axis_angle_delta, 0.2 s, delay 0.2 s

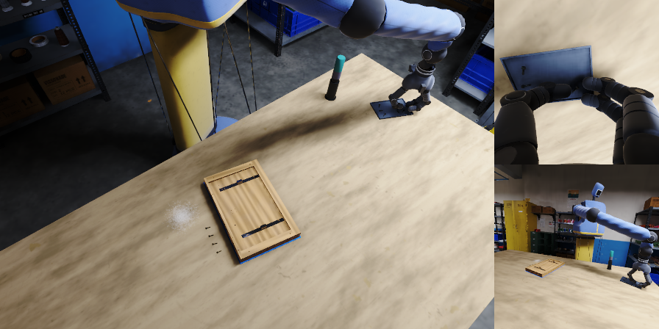R 862 119 17, 0 0 -100, 89 46 0, 16, tips 0 -20 158, 15 19 160, -15 19 160. Base. Camera 732 -1055 954, -27 53 -80, 89 45 1

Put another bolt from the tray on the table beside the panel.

position: 0.0 0.0 -0.8; gripper: 0.7; thumb: 0.0 0.4 0.0; index: 0.0 -0.5 0.0; middle: 0.0 -0.5 0.0
